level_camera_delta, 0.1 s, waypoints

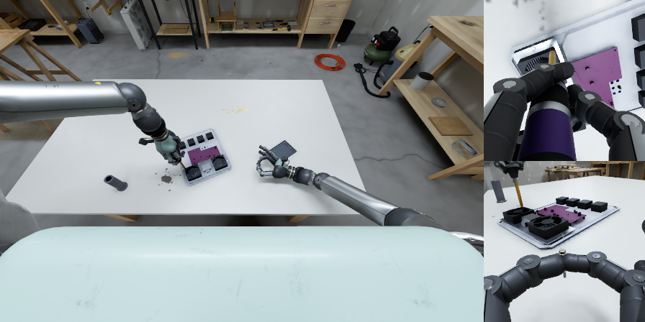R 74 679 378, -94 3 34, 34 1 94, 0, tips 0 -8 129, 23 77 145, 0 5 131, -23 78 145. L -281 600 374, 4 100 7, 0 -7 100, 24, tips 0 9 144, 23 -1 146, 0 -33 147, -23 10 140. Base. Head 0 60. Camera 748, 0 87 50, 100 0 0

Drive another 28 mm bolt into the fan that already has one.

R501500499500500499501t500505496i500500500m500495498r500501500 L500489499500501500486t500478488i500501500m500525493r500502499 B500499500 E500499
